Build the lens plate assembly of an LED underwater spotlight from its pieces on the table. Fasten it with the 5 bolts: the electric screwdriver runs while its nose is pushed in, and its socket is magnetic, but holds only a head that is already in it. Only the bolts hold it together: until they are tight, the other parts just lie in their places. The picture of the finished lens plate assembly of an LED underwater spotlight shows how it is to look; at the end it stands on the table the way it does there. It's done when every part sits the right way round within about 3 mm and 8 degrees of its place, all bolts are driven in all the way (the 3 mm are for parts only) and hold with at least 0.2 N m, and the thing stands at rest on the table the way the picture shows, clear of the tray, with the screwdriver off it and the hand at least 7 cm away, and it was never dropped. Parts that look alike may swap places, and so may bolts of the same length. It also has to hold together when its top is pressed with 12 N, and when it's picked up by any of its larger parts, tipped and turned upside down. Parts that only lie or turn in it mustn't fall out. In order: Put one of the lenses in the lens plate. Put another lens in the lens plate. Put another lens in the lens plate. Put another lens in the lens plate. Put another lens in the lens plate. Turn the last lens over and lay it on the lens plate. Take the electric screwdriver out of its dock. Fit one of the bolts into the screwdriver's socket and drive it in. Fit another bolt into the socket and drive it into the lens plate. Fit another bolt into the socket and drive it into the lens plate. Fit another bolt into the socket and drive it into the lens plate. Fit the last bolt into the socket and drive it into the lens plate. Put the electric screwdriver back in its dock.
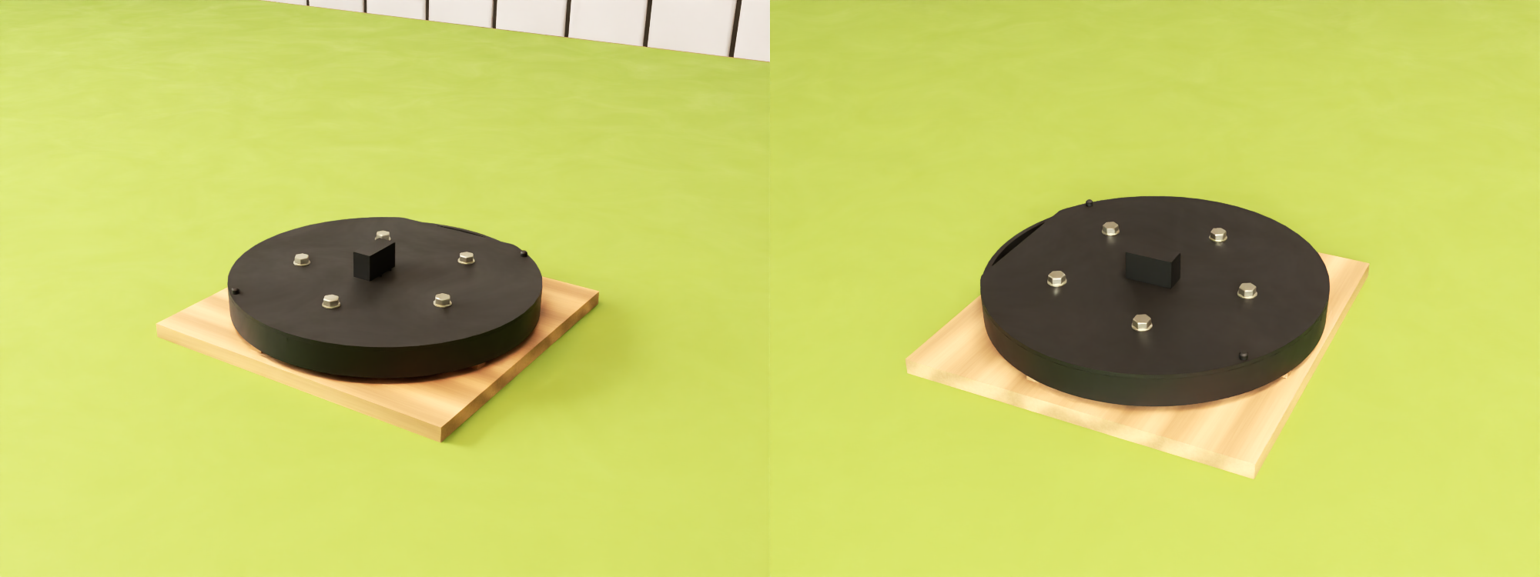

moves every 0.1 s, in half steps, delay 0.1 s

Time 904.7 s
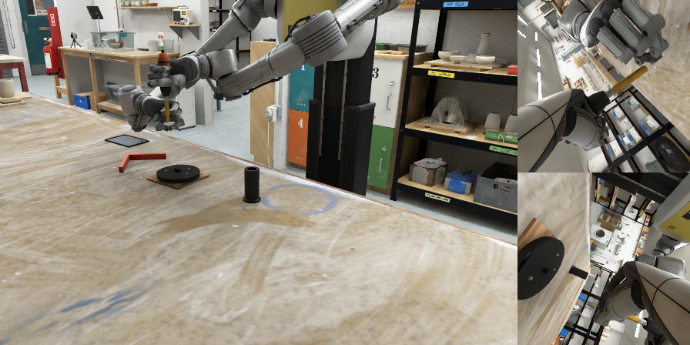C521 R435578538520520404598493519000t519546622i520557623m507548568r489546561e431553656 L430544522461507408592496460000t522436615i522459573m506460572r490463566e536515503

Rt504507496 L504506502m500490492
Rt504507496 L504504502
R504496502t504507496 L504502500
Rt504507496 L503502499
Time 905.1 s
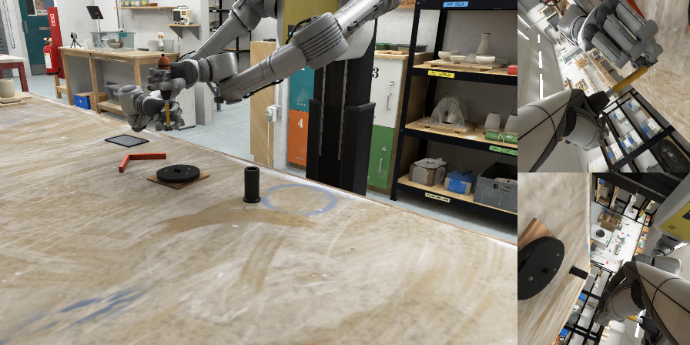C521 R435578538520520404598493519000t519546622i520557623m507548568r489546561e431552656 L430546522461507408592496460000t522436615i522459573m506460572r490463566e536516503

Rt504507497 Lm501491491
Rt504507497
Rt504507496 L504500500
Rt504507496
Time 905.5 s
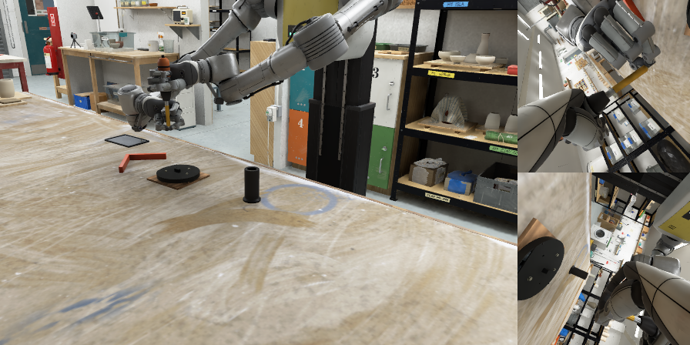C521 R435578538520520404598493519000t519546623i520557623m507548568r489546561e431552656 L429546522460507408592495460000t522436615i522459573m506460572r490463566e536516503

Rt504507496 L504498500500498500500m500490492
Rt504507496 L504496500500496500500
Rt504507496 L506498500500494500500
Rt504507496 L506498502502492501500
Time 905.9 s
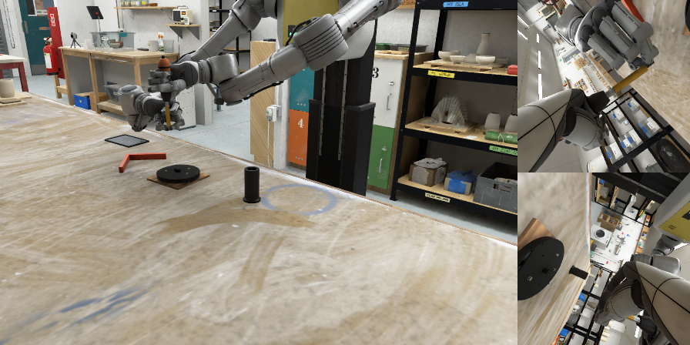C521 R435578538520520404598493519000t519546622i520557623m507548568r489546561e431552656 L430547521462507408592495462000t522436615i522459573m506460572r490463566e536517504

Rt504507496 L504498502502492501500
Rt504507497
Rt504507497 L504496500500498500500
Rt504507497
